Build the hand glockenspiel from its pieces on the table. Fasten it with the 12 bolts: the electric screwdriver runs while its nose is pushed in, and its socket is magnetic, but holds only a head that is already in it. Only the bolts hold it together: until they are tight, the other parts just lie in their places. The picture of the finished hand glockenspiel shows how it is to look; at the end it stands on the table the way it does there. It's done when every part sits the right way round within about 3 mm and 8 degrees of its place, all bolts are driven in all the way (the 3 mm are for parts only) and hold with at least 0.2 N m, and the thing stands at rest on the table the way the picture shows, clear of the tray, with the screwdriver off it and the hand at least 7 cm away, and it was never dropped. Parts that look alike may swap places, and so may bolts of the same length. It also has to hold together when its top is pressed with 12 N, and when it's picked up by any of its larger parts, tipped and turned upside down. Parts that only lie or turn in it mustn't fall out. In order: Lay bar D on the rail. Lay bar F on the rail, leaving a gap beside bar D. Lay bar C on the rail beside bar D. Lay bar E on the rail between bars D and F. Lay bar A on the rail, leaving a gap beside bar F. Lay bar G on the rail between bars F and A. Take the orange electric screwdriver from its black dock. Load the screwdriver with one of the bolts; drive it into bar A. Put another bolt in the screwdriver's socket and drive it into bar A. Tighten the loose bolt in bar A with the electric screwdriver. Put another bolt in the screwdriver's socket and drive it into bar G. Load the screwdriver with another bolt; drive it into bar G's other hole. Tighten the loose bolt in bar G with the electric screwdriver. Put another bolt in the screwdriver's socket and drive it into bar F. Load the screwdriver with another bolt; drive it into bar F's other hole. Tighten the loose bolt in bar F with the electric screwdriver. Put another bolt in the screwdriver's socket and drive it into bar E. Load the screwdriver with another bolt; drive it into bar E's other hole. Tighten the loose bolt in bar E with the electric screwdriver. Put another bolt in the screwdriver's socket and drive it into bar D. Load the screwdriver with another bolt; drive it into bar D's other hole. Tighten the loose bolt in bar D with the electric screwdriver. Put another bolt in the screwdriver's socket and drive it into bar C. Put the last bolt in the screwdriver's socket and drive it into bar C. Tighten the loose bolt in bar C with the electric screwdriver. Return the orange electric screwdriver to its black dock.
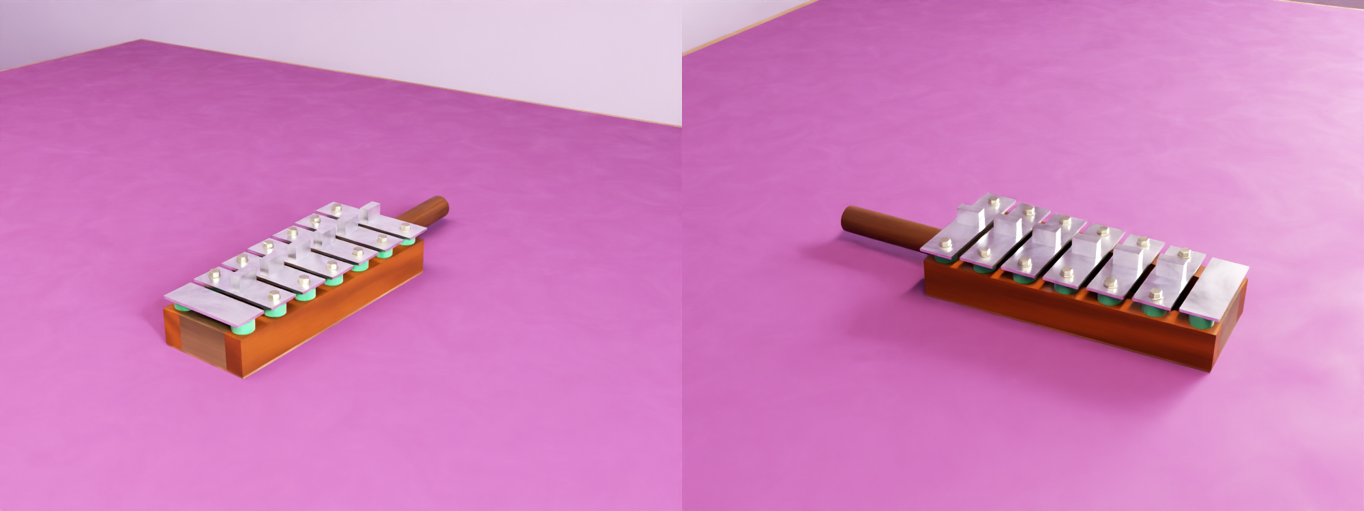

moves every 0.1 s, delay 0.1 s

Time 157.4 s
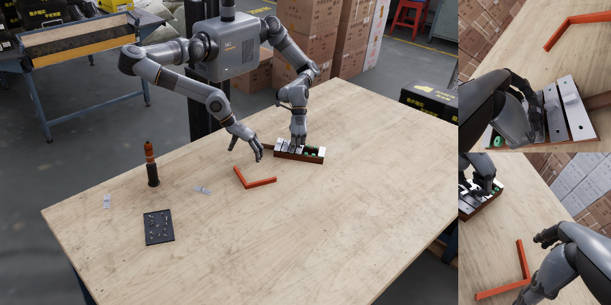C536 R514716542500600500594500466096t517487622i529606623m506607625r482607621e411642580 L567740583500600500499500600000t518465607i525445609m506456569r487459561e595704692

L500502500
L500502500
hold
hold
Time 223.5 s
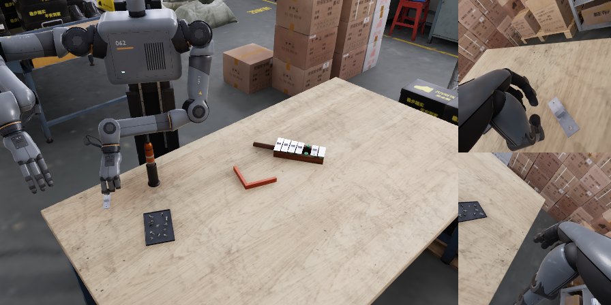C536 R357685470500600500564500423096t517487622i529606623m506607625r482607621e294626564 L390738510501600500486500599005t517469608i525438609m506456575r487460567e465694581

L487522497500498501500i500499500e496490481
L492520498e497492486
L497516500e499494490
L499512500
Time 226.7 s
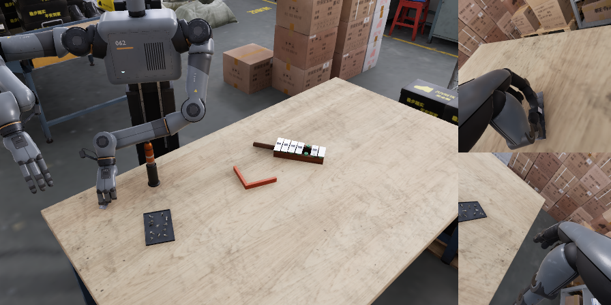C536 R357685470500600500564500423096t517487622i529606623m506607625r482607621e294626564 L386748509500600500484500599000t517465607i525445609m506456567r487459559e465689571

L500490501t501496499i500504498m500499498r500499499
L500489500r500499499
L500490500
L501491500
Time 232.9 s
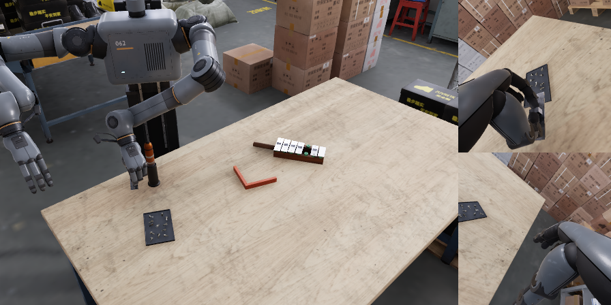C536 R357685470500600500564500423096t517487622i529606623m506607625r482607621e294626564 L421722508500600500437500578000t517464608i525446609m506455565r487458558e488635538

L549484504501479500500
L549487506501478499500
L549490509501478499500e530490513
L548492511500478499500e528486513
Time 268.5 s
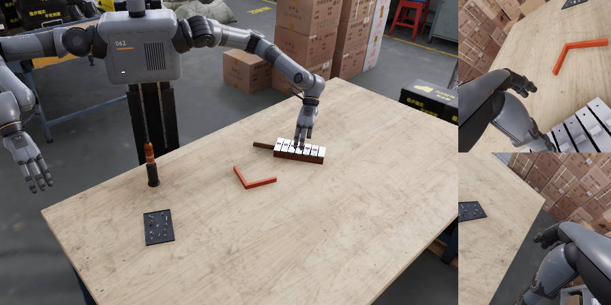C536 R357685470500600500564500423096t517487622i529606623m506607625r482607621e294626564 L566719567500600500533500594086t517503624i528402626m506398625r487460566e525651658

L457484479500515501500t501472501i499514501m500514500r500500497
L457485480500515501500t501482499i500509500r500500497
L458486480500515501500t501484497i500509499m500509499r500500497e508493492
L457486480500515501500t499522498i501495498m500493500r500500499
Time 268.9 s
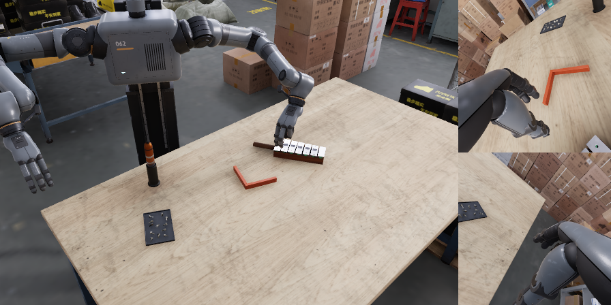C536 R357685470500600500564500423096t517487622i529606623m506607625r482607621e294626564 L547712558500600500554500584043t518475626i527417627m506413625r487460562e527649655

L456485480500515500500t499515498i500500498m500504499r500500505
L455485481500516500500t499511498i500502498m500506499
L455486481500516501500t500504498i500499499m500503499
L455488482500515501500t500507499i501494500m500496500e512493479
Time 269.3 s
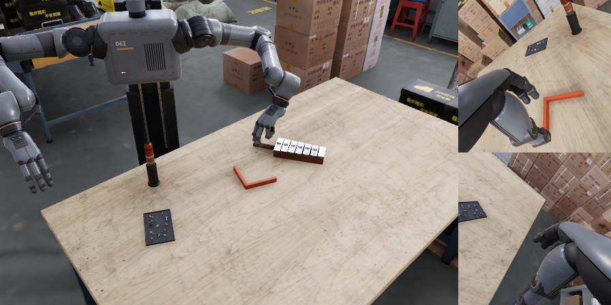C536 R357685470500600500564500423096t517487622i529606623m506607625r482607621e294626564 L528706549501600501573499569053t517488624i527419624m506418624r487460566e532647649

L455488484499515501500t500507500
L454488485499515501500t500502500i500499500m500498500
L453489487500515500500t500500501i500501500e513492472
L453490488500515500500t500499500m500501500
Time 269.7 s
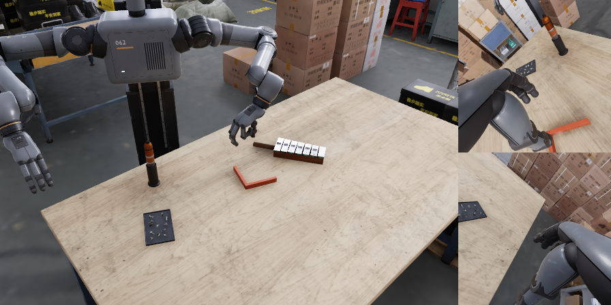C536 R357685470500600500564500423096t517487622i529606623m506607625r482607621e294626564 L507701542500600500586500550064t517494623i527413625m506413624r487460566e538643637

L453491489500515501500
L452492490500515501500i500501500
L451493492499515501500
L450493493499514501500
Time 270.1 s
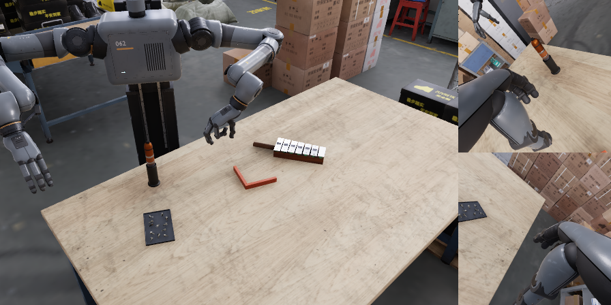C536 R357685470500600500564500423096t517487622i529606623m506607625r482607621e294626564 L486697537501600501596499529063t517493623i527414625m506414624r487460566e541643622

L450493493500514501500
L450494493500515501500
L450494494499515501500
L450494494499514501500
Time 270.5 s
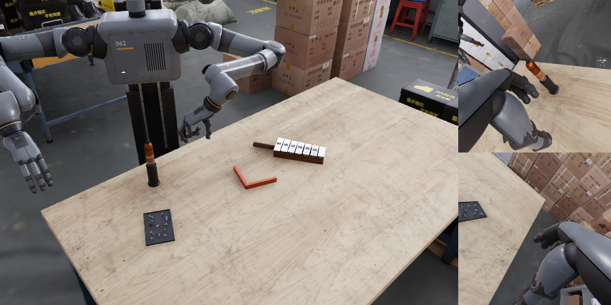C536 R357685470500600500564500423096t517487622i529606623m506607625r482607621e294626564 L464694535501600501600499507062t517493623i527414625m506414624r487460566e539653603

L451494494500514500500
L451494494500515500500
L451494494500514501500
L454495494500513501500
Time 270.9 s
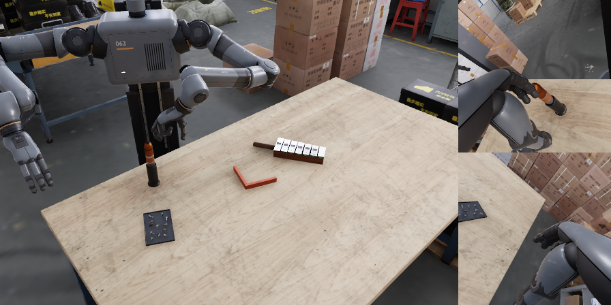C536 R357685470500600500564500423096t517487622i529606623m506607625r482607621e294626564 L443692532501600501599499484062t517493623i527414625m506414624r487460566e528661580

L460495495499512501500
L467496496499510501500
L476497498500507500500
L485498499500504500500
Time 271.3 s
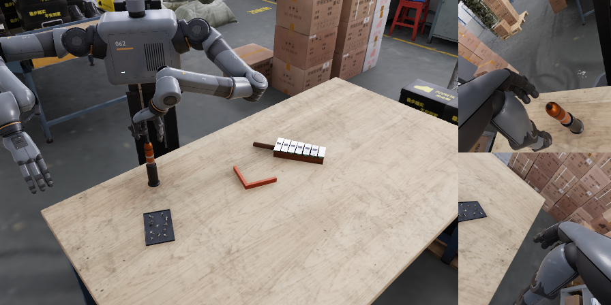C536 R357685470500600500564500423096t517487622i529606623m506607625r482607621e294626564 L426690530501600500595500468062t517493623i527414625m506414624r487460566e518663567

L493499500
hold
hold
hold
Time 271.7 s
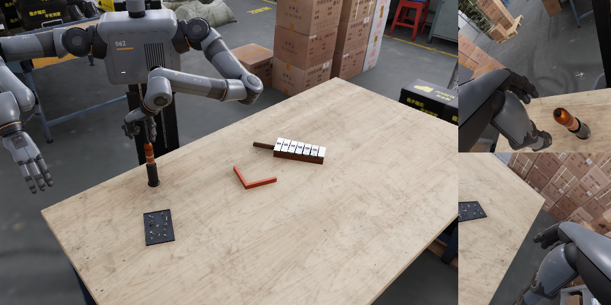C536 R357685470500600500564500423096t517487622i529606623m506607625r482607621e294626564 L423690529501600500594499466062t517493623i527414625m506414624r487460566e516663565

hold
hold
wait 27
Lt500499500
L501502503t500497500i500502500m500501500
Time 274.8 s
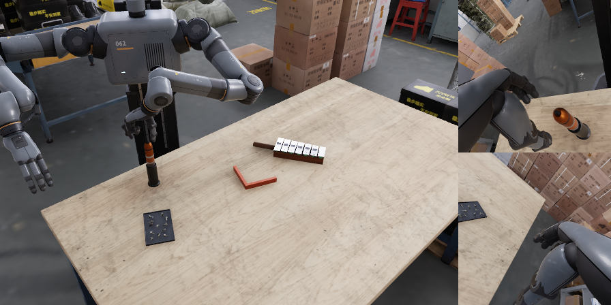C536 R357685470500600500564500423096t517487622i529606623m506607625r482607621e294626564 L423690529501600500594500466062t517493623i527414625m506414624r487460566e516663565

L503506509500501501500t500492500i500504500m500503500r500500498
L504513513t501486500i499507500m500507500r500500497
L504520514t501479497i499511499m500511498r500500497
L503526511t501488499i499507500m500508499r500500497
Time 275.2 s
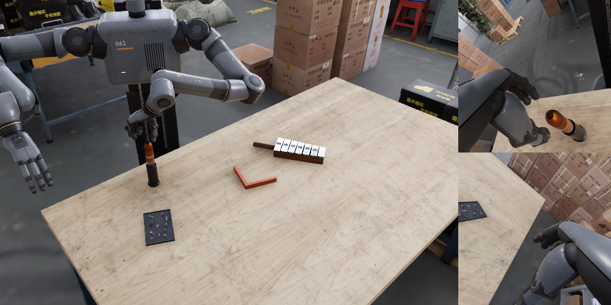C536 R357685470500600500564500423096t517487622i529606623m506607625r482607621e294626564 L425695534500600500594500465042t517479623i526422625m506420624r487460564e519665570

L502530505t499506500i500499500m500501500r500500503
L501531500t499513502i500495501m500496502
L500528499499500500500m500496501
L500524500i500498500
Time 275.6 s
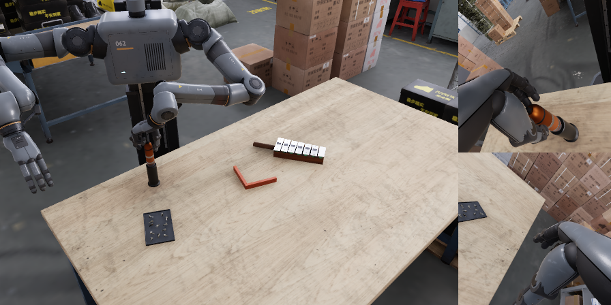C536 R357685470500600500564500423096t517487622i529606623m506607625r482607621e294626564 L425708535500600500594500465048t517485624i527421625m506420625r487460566e519669574

L500520501
L500517501
L500515501
L500510500
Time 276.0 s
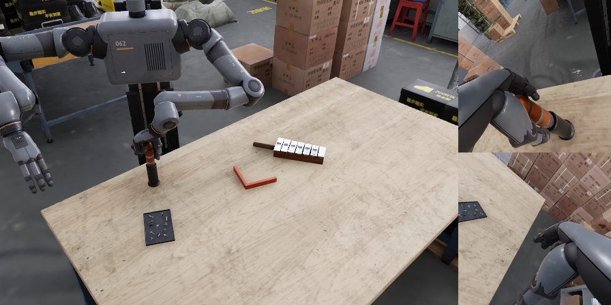C536 R357685470500600500564500423096t517487622i529606623m506607625r482607621e294626564 L425716535500600500594500465050t517486624i527420625m506420624r487460567e518672576

hold
hold
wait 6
L499501500
L499503501
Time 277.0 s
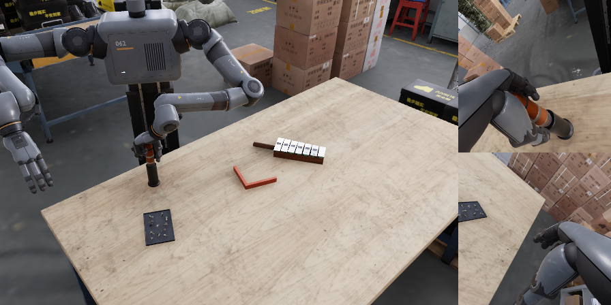C536 R357685470500600500564500423096t517487622i529606623m506607625r482607621e294626564 L425717535500600500594500465050t517486624i527420625m506420624r487460567e518672576

L500503501
L500503500
L500503500
L500503500
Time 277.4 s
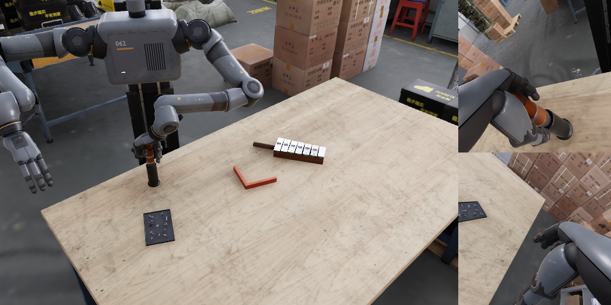C536 R357685470500600500564500423096t517487622i529606623m506607625r482607621e294626564 L425719536500600500594500465050t517486624i527420625m506420624r487460567e518673577

L500503500
L500503500
L500502500
L500502500
